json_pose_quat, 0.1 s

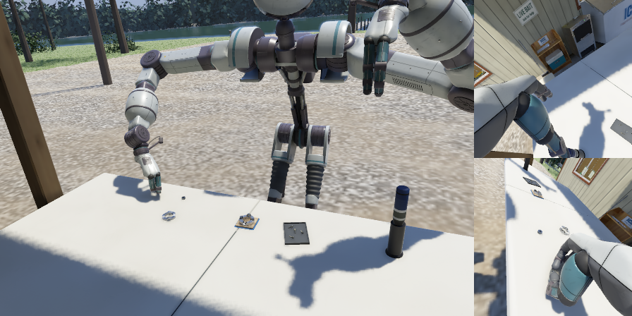R 498 -467 9, -1 0 -100, 64 76 -1, 1, tips 24 43 133, 28 73 135, 8 56 79. L 590 378 508, 0 0 -100, -100 0 0, 119, tips 21 14 152, 30 -130 154, 6 -130 154. Base. Camera 1448 436 675, -81 -43 -39, -43 90 -8
{"right": {"position": [0.498, -0.467, 0.009], "rotation": [0.005, -0.343, -0.939, 0.004], "gripper": 0.001, "thumb": [0.024, 0.043, 0.133], "index": [0.028, 0.073, 0.135], "middle": [0.008, 0.056, 0.079]}, "left": {"position": [0.590, 0.378, 0.508], "rotation": [0.000, 0.707, -0.707, -0.002], "gripper": 0.119, "thumb": [0.021, 0.014, 0.152], "index": [0.030, -0.130, 0.154], "middle": [0.006, -0.130, 0.154]}, "base": [0.000, 0.000, 0.000]}

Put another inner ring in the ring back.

{"right": {"position": [0.499, -0.467, 0.010], "rotation": [-0.057, -0.343, -0.937, 0.022], "thumb": [0.025, 0.049, 0.131], "index": [0.028, 0.067, 0.133], "middle": [0.008, 0.056, 0.078]}, "left": {"position": [0.591, 0.377, 0.508]}}
